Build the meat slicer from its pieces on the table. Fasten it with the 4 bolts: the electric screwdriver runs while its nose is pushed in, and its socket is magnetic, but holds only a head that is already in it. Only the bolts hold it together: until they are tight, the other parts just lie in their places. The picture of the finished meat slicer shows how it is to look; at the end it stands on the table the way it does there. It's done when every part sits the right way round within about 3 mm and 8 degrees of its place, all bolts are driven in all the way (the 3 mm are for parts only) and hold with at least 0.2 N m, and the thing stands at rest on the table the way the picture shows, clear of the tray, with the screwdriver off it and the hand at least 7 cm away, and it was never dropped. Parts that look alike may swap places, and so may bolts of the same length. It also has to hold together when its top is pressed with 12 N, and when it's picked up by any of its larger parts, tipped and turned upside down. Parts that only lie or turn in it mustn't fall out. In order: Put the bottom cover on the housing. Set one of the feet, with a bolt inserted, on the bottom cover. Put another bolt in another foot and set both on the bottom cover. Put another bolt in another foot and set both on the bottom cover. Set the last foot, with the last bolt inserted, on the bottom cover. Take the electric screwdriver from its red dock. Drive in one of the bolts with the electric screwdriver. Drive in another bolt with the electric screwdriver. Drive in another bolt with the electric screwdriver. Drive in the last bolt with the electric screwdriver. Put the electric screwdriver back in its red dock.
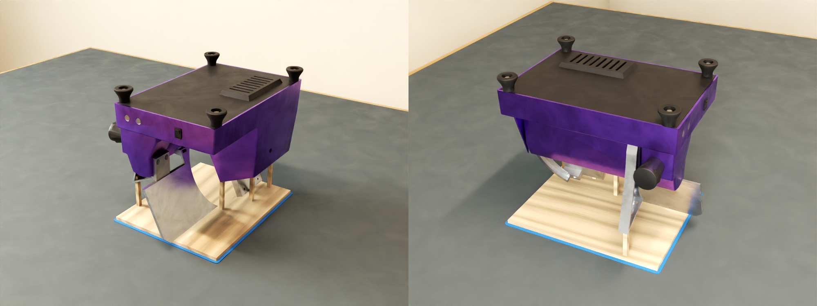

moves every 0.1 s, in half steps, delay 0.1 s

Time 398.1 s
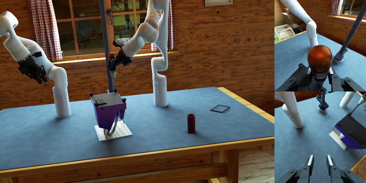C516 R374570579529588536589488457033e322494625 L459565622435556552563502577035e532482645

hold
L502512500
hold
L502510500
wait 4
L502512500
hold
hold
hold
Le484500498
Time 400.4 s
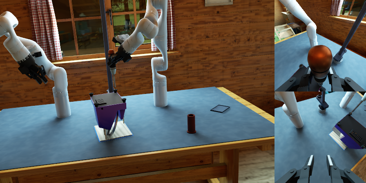C516 R374570579529588536589488457033e322494625 L459560622436556552563501578035e530481648

hold
hold
L500498500
hold
hold
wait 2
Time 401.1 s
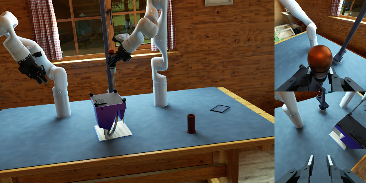C516 R374570579529588536589488457033e322494625 L459560622435556552563501577035e530481648

hold
hold
hold
hold
hold
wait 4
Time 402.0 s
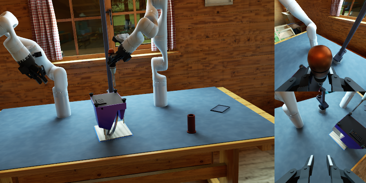C516 R374570579529588536589488457033e322494625 L459560622435556552563501577035e530481648

hold
hold
hold
hold
hold
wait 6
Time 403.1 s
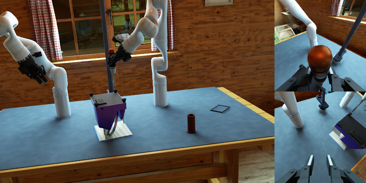C516 R374570579529588536589488457033e322494625 L459560622435556552563501577035e530481648

hold
hold
hold
hold
hold
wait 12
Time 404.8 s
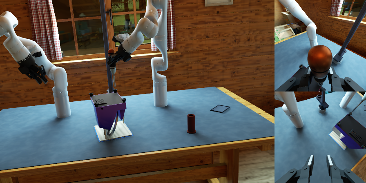C516 R374570579529588536589488457033e322494625 L459560622435556552563501577035e530481648

hold
hold
hold
hold
hold
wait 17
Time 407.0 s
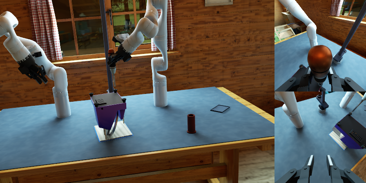C516 R374570579529588536589488457033e322494625 L459560622435556552563501577035e530481648

hold
hold
hold
hold
hold
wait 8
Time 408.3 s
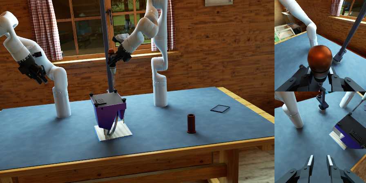C516 R374570579529588536589488457033e322494625 L459560622435556552563501577035e530481648

hold
L498498498
L498500498
L500502500
L500506500
L500508500
L500510500
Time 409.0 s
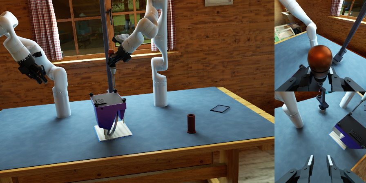C516 R374570579529588536589488457033e322494625 L459561622435556552563501578035e530481648

L500512500
L500514500
L502516502
L502516500
L502518500
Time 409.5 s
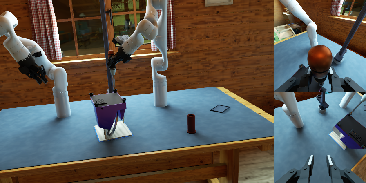C516 R374570579529588536589488457033e322494625 L459562622435556552563502577035e530482647

L502518500
hold
hold
hold
hold
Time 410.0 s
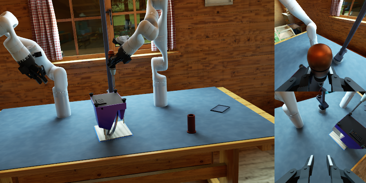C516 R374570579529588536589488457033e322494625 L459562622435555552563502578034e530482647

hold
L502512498
hold
L502508500
L502504500
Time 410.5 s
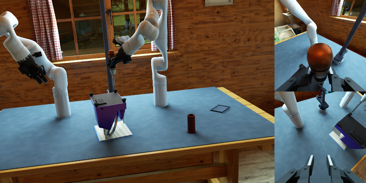C516 R374570579529588536589488457033e322494625 L459562622435555552563502578035e530482647

L502496500
L502490502
L502488500
L500488500
L500490498
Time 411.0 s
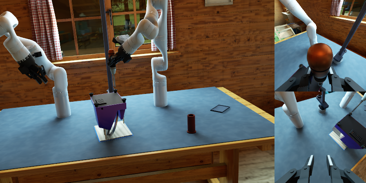C516 R374570579529588536589488457033e322494625 L459561622435556552563501578035e530481648

L500496500
hold
hold
hold
hold
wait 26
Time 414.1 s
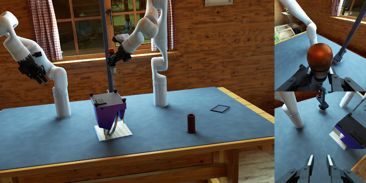C516 R374570579529588536589488457033e322494625 L459560622435556552563501577035e530481648

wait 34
L502500498
hold
L502502498
L500504498
L500504498
L500504498
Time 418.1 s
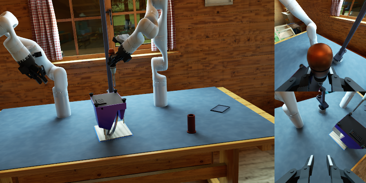C516 R374570579529588536589488457033e322494625 L459561621435556552563501578035e530481648

L500504498
L500508498
L502510500
L502514500
L502516500
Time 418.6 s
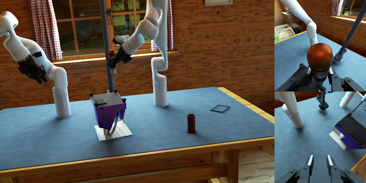C516 R374570579529588536589488457033e322494625 L459562621435556552563501577035e530482647

L500516498
L500506500
L500502500
hold
hold
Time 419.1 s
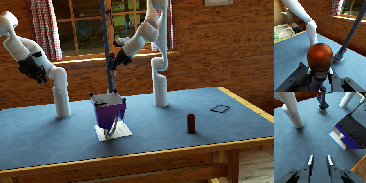C516 R374570579529588536589488457033e322494625 L460565621435556552563501577035e530482645

hold
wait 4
L500504500
L500506500
L500508500
hold
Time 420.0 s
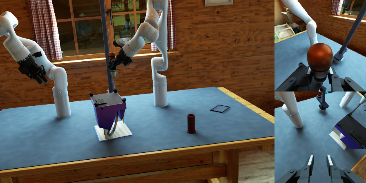C516 R374570579529588536589488457033e322494625 L460565621435556552563501577035e530482645

L500506500
L502508500
hold
L500508500
L500508502
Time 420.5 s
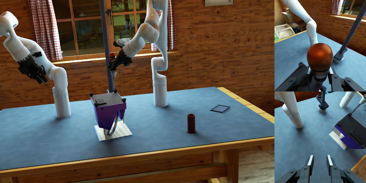C516 R374570579529588536589488457033e322494625 L460566621435556552563502578035e530483645

L500508502
L500510502
hold
hold
hold
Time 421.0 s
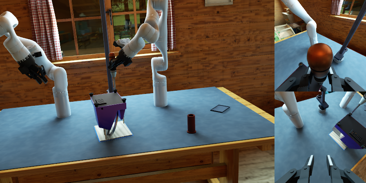C516 R374570579529588536589488457033e322494625 L460566621435556552563502578035e530483645

hold
L502508500
hold
L500510500
hold
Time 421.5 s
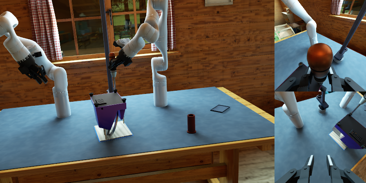C516 R374570579529588536589488457033e322494625 L460566621435556552563502578035e530483645

hold
hold
hold
hold
hold
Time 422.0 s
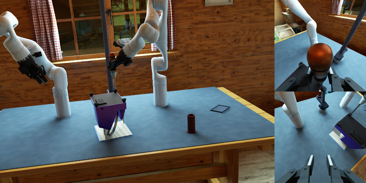C516 R374570579529588536589488457033e322494625 L460566621435556552563502578035e530483645

hold
hold
hold
hold
hold
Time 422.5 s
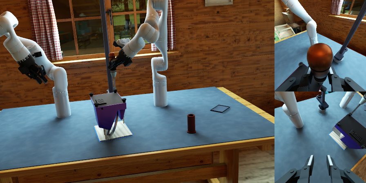C516 R374570579529588536589488457033e322494625 L460566621435556551563502578035e530483645

hold
hold
hold
hold
hold
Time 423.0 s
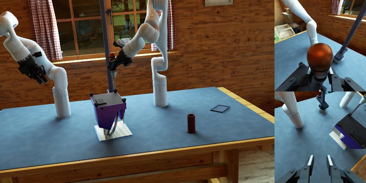C516 R374570579529588536589488457033e322494625 L460566621435556551563502578035e530483645

hold
hold
hold
hold
hold
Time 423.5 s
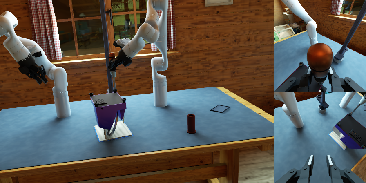C516 R374570579529588536589488457033e322494625 L460566621435556551563502578035e530483645

hold
hold
hold
hold
hold
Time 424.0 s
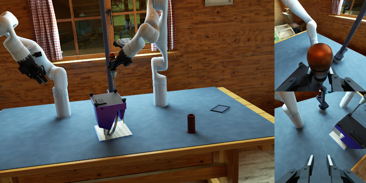C516 R374570579529588536589488457033e322494625 L460566621435556551563502578035e530483645

hold
hold
hold
hold
hold
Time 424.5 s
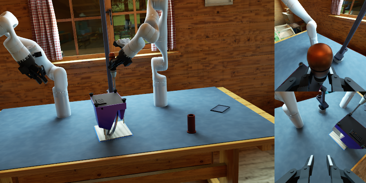C516 R374570579529588536589488457033e322494625 L460566621435556551563502578035e530483645

hold
hold
hold
hold
hold
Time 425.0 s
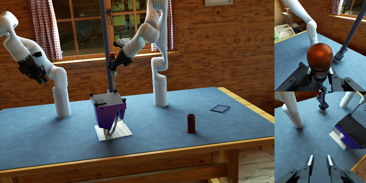C516 R374570579529588536589488457033e322494625 L460566621435556551563502578035e530483645

hold
hold
L502508502
L502502502
L502496500
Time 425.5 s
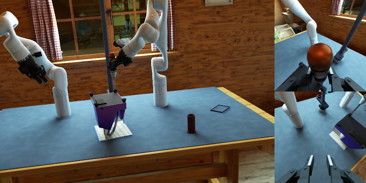C516 R374570579529588536589488457033e322494625 L460566621435556551563502578035e530483645

L500490500
L500486500
L500480500
L500478500
L500482500
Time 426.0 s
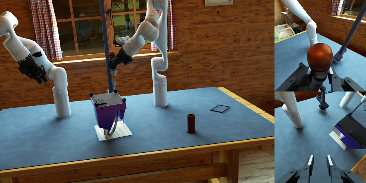C516 R374570579529588536589488457033e322494625 L460563621436556552563501577035e530482646

L498488502
hold
L500498500
hold
hold
hold
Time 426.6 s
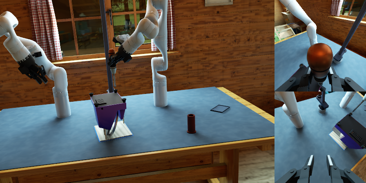C516 R374570579529588536589488457033e322494625 L460561621435556552563501577035e530482647

hold
hold
hold
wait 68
L500498498
hold
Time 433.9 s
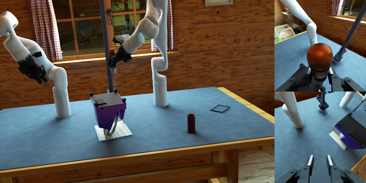C516 R374570579529588536589488457033e322494625 L460561621435556552563501577035e530482647

hold
L500500498
L500504498
L500508500
L500508502
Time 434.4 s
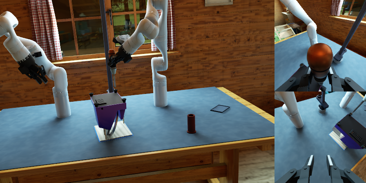C516 R374570579529588536589488457033e322494625 L460561620435556552563501577035e530482647

L500510502
L500514502
L500516502
L502516500
hold
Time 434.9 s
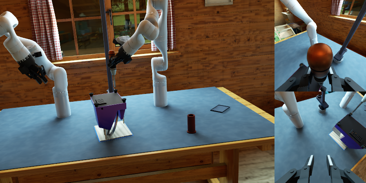C516 R374570579529588536589488457033e322494625 L460563621435556551563502578035e530482646

hold
hold
hold
hold
hold
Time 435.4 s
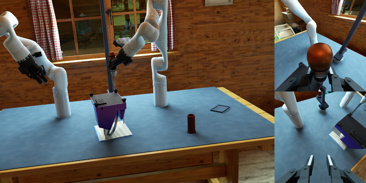C516 R374570579529588536589488457033e322494625 L460565621435556552563501577035e530482645

hold
hold
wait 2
L500500500
L500506500
L500510500
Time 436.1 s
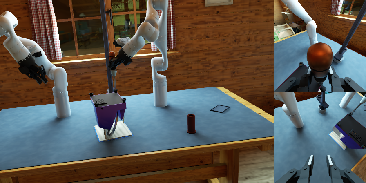C516 R374570579529588536589488457033e322494625 L460565621435556552563501577035e530482645

L502514500
hold
L500510500
hold
L502510500
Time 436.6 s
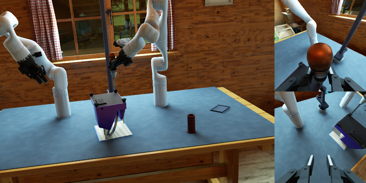C516 R374570579529588536589488457033e322494625 L460566621435556552563502578035e530483645

L502510500
L502512500
hold
hold
hold
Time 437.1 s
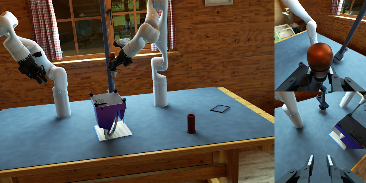C516 R374570579529588536589488457033e322494625 L460566621435556552563502577035e530483645

hold
hold
hold
hold
L502510500
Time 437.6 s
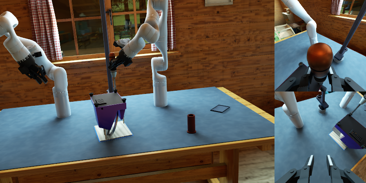C516 R374570579529588536589488457033e322494625 L460566621435556552563502577035e530483645

hold
L500512500
hold
hold
L502512500
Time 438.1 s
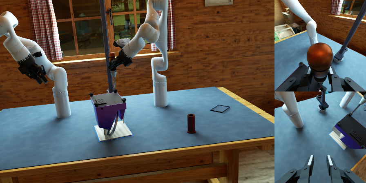C516 R374570579529588536589488457033e322494625 L460566621435556552563502577035e530483645

hold
hold
hold
hold
hold
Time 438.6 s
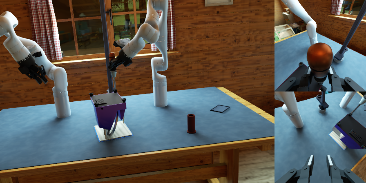C516 R374570579529588536589488457033e322494625 L460566621435556552563502577035e530483645

hold
L502514500
hold
L502512500
hold
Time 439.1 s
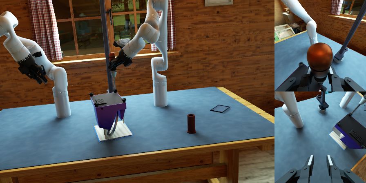C516 R374570579529588536589488457033e322494625 L460566621435556552563502577035e530483645

hold
hold
hold
hold
hold
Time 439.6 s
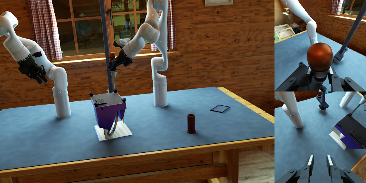C516 R374570579529588536589488457033e322494625 L460566621435556552563502577035e530483645

hold
hold
hold
hold
hold
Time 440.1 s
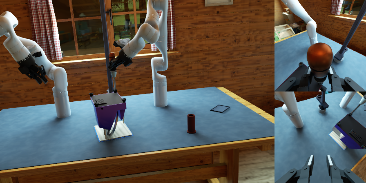C516 R374570579529588536589488457033e322494625 L460566621435556552563502577035e530483645

hold
hold
hold
hold
hold
